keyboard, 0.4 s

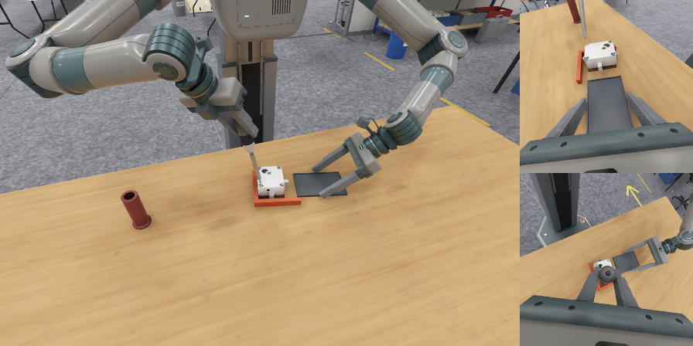R -33 376 547, 44 83 34, 86 -28 -42, 32. L 184 570 570, -71 70 -4, -6 0 100, 96. Base. Camera 589, 0 69 73, 100 0 0

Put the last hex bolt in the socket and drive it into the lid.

R> a1 x10 L> a21 s3 x10
